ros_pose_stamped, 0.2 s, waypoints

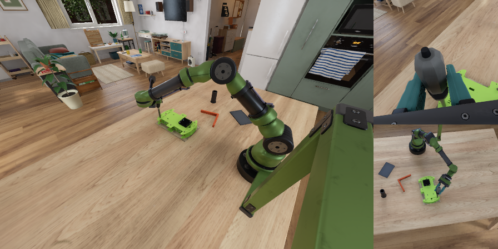R 587 94 187, 59 -64 -49, -73 -68 1, 36. Camera 37 439 553, 50 -54 -67, -73 -68 0
pose: {position: {x: 0.5868, y: 0.0942, z: 0.1867}, orientation: {x: 0.792, y: -0.344, z: 0.460, w: 0.206}}
gripper: {position: 0.0358}

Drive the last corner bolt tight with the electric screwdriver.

pose: {position: {x: 0.5880, y: 0.0923, z: 0.1974}, orientation: {x: 0.792, y: -0.345, z: 0.461, w: 0.206}}
gripper: {position: 0.0000}
